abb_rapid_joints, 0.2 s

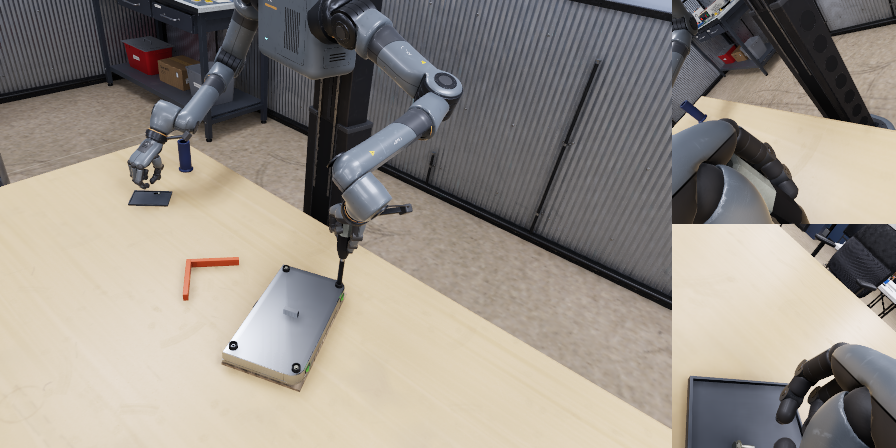R joints 1 32 -40 98 7 -42 30, 499 -151 33, 2 2 -100, 95 32 3, 3, tips 17 33 107, 25 60 109, 6 44 75, -13 40 66. L joints -19 70 8 90 104 -100 -118, 292 528 171, -3 -2 -100, 34 94 -3, 22, tips 16 -30 123, 25 -66 124, 6 -71 124, -14 -43 57. Torso joints 774. Base. Camera 923 1168 848, -55 -60 -57, -77 63 9
T_ROB_R: MoveAbsJ [0.9,31.5,-39.8,97.8,7.0,-42.5,29.8], vmax, fine, tool0;
T_ROB_R: g_MoveTo 2.7;
T_ROB_R: Set_thumb [16.9,32.7,107.4];
T_ROB_R: Set_index [25.1,59.8,109.2];
T_ROB_R: Set_middle [5.6,44.1,75.1];
T_ROB_R: Set_ring [-13.1,40.1,66.3];
T_ROB_L: MoveAbsJ [-18.6,70.0,8.1,89.8,104.4,-99.8,-118.3], vmax, fine, tool0;
T_ROB_L: g_MoveTo 22.2;
T_ROB_L: Set_thumb [16.4,-29.6,122.8];
T_ROB_L: Set_index [25.2,-65.7,123.8];
T_ROB_L: Set_middle [5.6,-70.9,124.0];
T_ROB_L: Set_ring [-13.5,-42.7,56.6];
Set_torso [774.2];
Set_base [0.0,0.0,0.0];

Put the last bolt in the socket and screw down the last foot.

T_ROB_R: MoveAbsJ [1.0,31.4,-39.8,97.8,7.0,-42.6,29.8], vmax, fine, tool0;
T_ROB_R: Set_thumb [17.0,32.3,107.5];
T_ROB_R: Set_index [25.0,60.2,109.2];
T_ROB_R: Set_middle [5.6,44.1,75.2];
T_ROB_R: Set_ring [-13.2,40.0,66.2];
T_ROB_L: MoveAbsJ [-18.3,69.9,7.7,89.4,104.3,-99.8,-118.5], vmax, fine, tool0;
T_ROB_L: g_MoveTo 7.3;
T_ROB_L: Set_thumb [19.4,-61.6,109.8];
T_ROB_L: Set_index [26.3,-54.0,120.6];
T_ROB_L: Set_middle [4.6,-48.7,115.8];
T_ROB_L: Set_ring [-13.4,-42.6,56.7];
